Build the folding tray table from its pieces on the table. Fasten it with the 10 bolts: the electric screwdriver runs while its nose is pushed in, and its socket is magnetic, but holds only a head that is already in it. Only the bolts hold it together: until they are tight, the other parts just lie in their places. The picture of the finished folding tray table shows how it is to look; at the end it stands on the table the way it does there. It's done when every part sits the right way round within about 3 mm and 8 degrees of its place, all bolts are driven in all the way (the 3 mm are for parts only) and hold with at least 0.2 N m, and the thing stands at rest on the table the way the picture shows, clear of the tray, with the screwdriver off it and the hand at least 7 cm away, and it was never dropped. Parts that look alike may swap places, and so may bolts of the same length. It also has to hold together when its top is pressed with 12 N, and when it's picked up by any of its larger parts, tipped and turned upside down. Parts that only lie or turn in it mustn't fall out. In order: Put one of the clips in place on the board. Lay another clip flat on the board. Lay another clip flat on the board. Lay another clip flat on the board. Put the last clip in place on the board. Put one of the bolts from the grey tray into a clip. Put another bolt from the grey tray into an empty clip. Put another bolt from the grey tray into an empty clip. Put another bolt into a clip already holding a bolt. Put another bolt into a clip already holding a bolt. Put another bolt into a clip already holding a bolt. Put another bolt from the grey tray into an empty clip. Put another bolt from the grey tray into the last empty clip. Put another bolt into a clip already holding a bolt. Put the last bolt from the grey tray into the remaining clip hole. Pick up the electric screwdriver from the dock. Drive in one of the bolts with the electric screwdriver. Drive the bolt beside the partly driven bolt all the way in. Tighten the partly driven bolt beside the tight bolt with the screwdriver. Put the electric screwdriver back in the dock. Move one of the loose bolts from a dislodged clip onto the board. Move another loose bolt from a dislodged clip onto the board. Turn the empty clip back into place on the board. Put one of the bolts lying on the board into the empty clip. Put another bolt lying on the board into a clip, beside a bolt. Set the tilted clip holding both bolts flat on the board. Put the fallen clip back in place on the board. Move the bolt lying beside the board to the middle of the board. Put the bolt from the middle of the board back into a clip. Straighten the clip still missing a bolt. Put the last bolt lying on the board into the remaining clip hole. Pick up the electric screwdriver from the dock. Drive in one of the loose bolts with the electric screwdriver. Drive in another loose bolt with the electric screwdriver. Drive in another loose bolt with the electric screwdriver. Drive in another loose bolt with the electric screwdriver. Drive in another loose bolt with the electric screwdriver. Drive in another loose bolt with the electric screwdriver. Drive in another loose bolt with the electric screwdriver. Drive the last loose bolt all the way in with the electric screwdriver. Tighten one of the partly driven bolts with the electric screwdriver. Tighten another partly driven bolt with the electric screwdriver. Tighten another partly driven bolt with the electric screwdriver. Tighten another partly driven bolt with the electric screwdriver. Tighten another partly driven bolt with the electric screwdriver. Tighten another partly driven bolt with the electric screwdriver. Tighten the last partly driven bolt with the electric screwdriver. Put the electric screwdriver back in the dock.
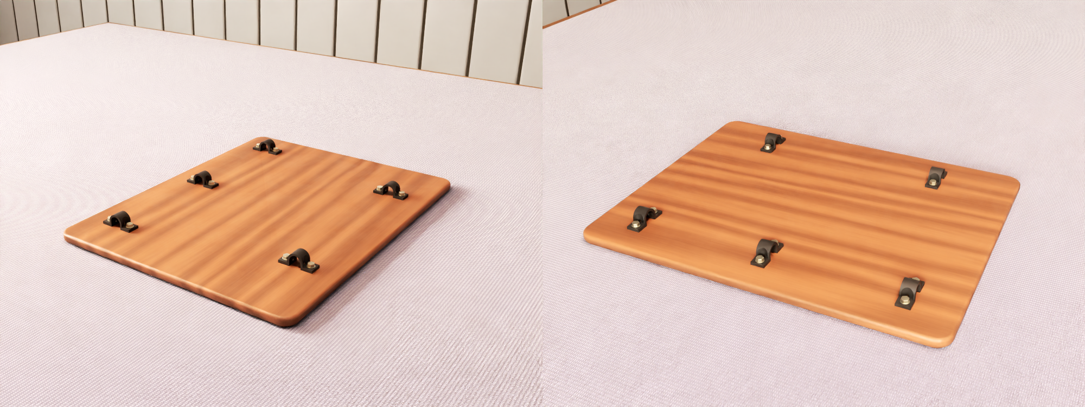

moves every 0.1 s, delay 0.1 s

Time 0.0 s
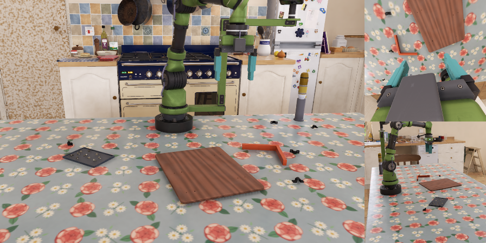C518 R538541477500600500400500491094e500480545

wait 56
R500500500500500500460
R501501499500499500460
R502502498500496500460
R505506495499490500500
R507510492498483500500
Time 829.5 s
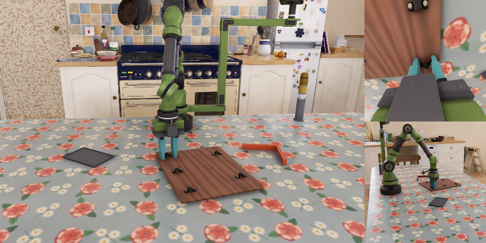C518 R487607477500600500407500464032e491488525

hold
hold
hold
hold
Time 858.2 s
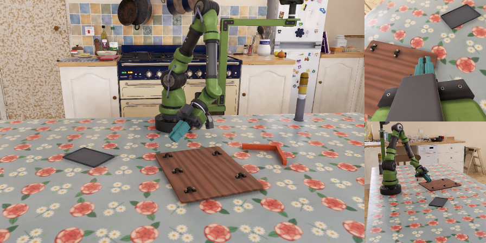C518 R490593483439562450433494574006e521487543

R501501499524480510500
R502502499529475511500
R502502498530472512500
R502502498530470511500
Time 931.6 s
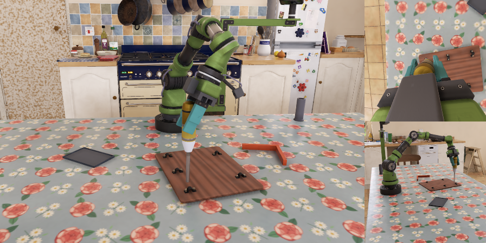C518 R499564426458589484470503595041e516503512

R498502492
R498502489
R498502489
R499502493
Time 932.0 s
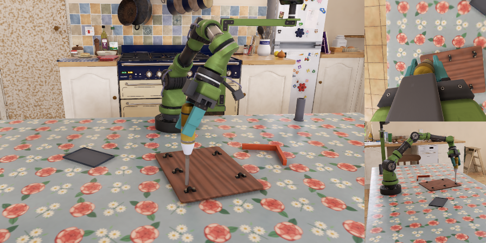C518 R498564423458589484470503595041e516505510

R500503496
R500503498
R500503500
R500503500
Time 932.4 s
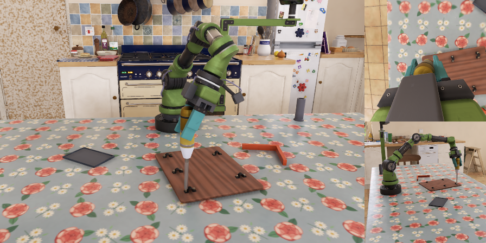C518 R498566421458589484470503595041e515508508

R500503500
R500504500
R500504501
R500503501
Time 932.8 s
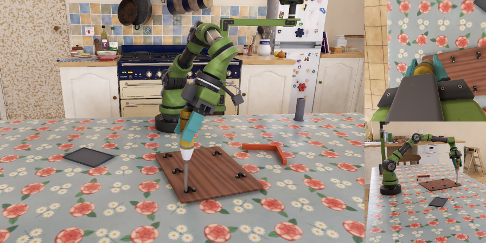C518 R498567421458589484470503595041e515508508

hold
hold
R500504500
hold
R500504501
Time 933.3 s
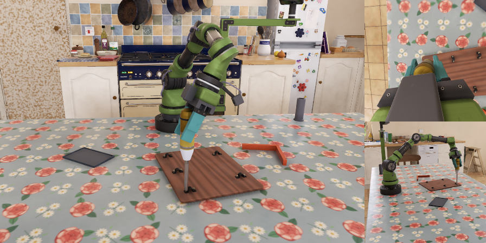C518 R498567421458589483470503595041e515508508

R500504501
hold
R500504500
hold
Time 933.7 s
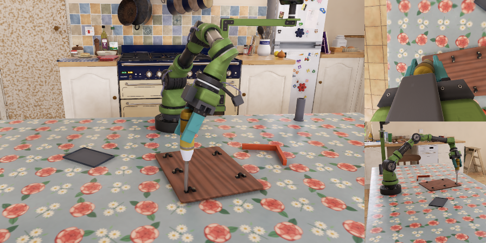C518 R498567421458589483470504595041e515508508

hold
hold
hold
hold
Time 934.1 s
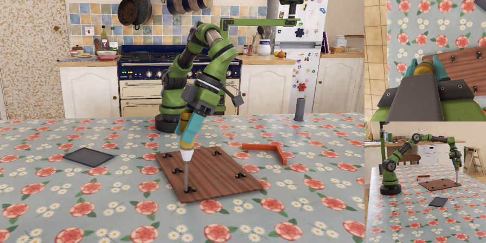C518 R498567421458589483470503595041e515508508

hold
hold
hold
hold
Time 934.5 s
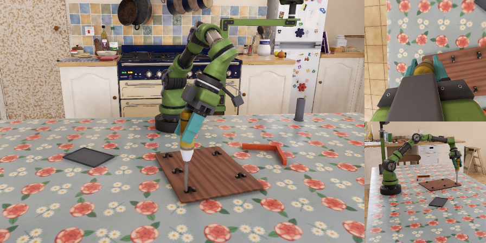C518 R498568421458589483470503595041e515508508

hold
hold
hold
hold
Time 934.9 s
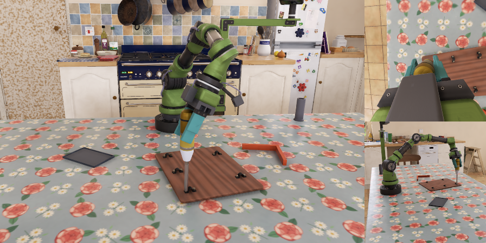C518 R498568421458589483470503595041e515508508

hold
hold
hold
hold
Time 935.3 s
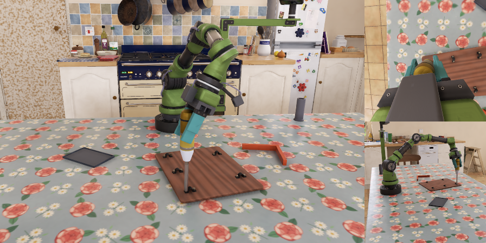C518 R498568421458589483470503595041e515508508

R500502501
R500500501
hold
R500500500
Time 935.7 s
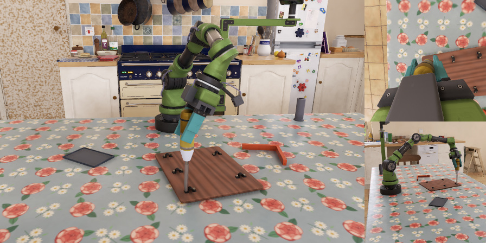C518 R498567421458589483470504595041e515507508

hold
hold
hold
hold
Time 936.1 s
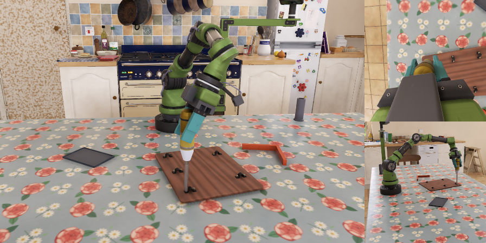C518 R498567421458589483470503595041e515508508

hold
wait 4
R499500502499500499500
R497501508495500498500
R495502514490500497500
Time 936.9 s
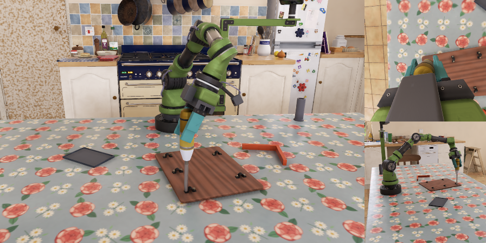C518 R498567422458589482470505595041e515507508

R494502518487500496500
R493502519486500495500
R493503519487500495500
R494504517488500496500
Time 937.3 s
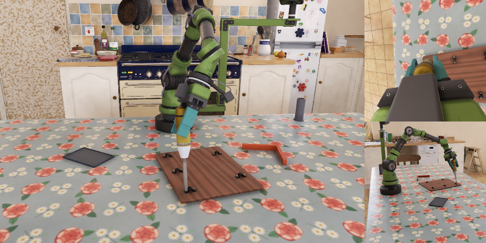C518 R495568430465585461471529591041e513491525

R495504514490500497500
R496503511492500497500
R497503508495501498500
R498501506497501499500
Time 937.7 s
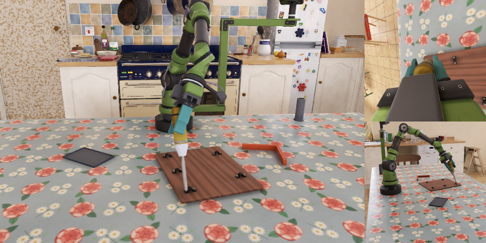C518 R493570435468581450472543586041e512487533

R499498503499500499500
R500493500501500500500
R502485494505500502500
R505481488508500503500
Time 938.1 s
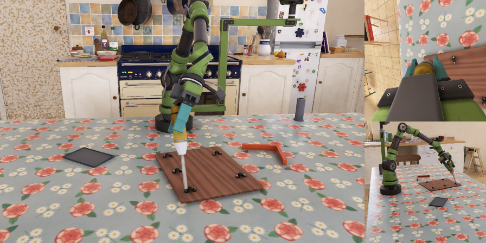C518 R494567435468581452472541587041e511487533

R511483481512500504500
R518487476515500505500
R521494474517500506500
R520499475516499506500
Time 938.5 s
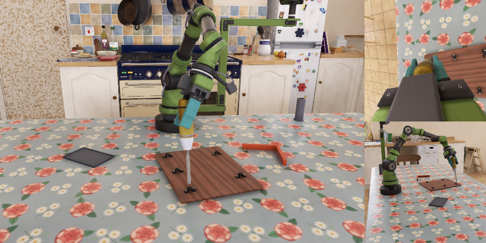C518 R500562426462588471471519594041e515497519

R516502479512499504500
R511502486508500502500
R505501493
hold
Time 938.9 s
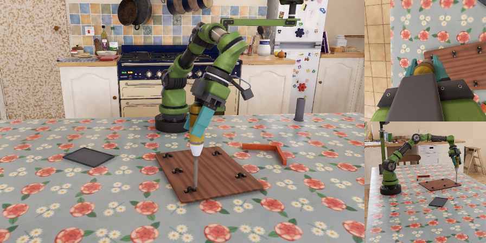C518 R504564420459589483470504595041e517510507

R500498499
R500498500500500500500
hold
hold
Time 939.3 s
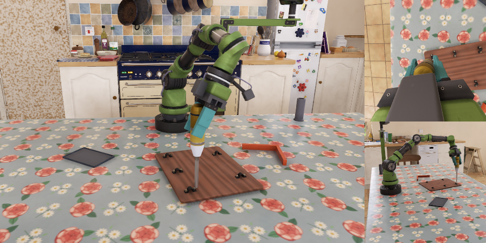C518 R504564420459589483470504595041e517510507

Re505502501
hold
R501499500
hold
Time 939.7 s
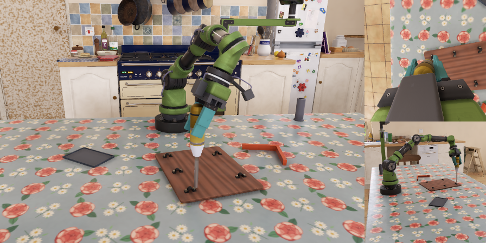C518 R504564420458589483470504595041e518510507

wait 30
R500500503
R500501506
R501501507
R500501507
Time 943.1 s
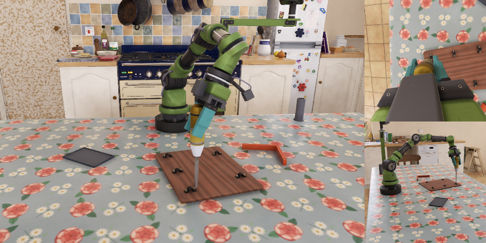C518 R504564422459589483470505595041e519508509

R500502505
R500503503
R500503501
R500502500
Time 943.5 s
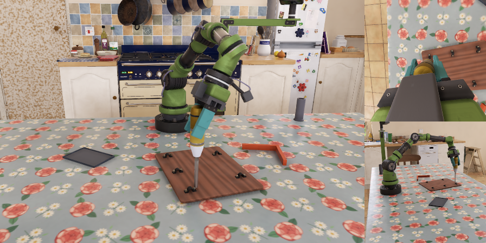C518 R504566423459589483470505595041e519507510

R500501500
hold
R500500499
R500500498
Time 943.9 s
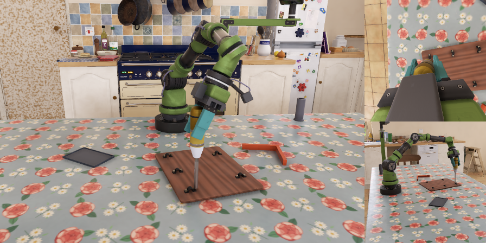C518 R504566423459589483470505595041e519507510

hold
hold
R500498500
R500495500
R500493499
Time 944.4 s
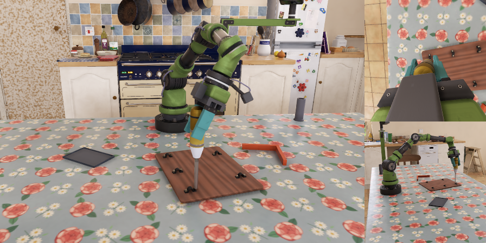C518 R504566423459589483470504595041e519508509

R500492499
R500494497
R500495495
R501498494
